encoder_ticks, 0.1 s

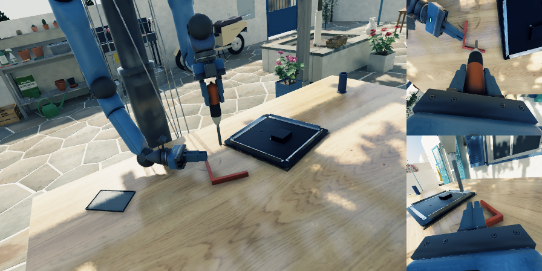R joints -13 4 43 132 -54 33, 481 19 834, 63 77 0, 77 -63 0, 4. L joints -17 12 114 0 -113 0, 504 83 1036, 23 -7 -97, 29 96 0, 38. Torso joints 776. Base. Camera 1183 -272 1342, -80 35 -49, 47 87 -16
1897,2090,2537,3551,1429,2421,4,1852,2187,3350,2048,767,2051,38,776,0,0,2048

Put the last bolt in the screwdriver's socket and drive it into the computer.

1904,2082,2548,3542,1427,2427,9,1916,2157,3378,2045,768,2059,29,776,0,0,2048
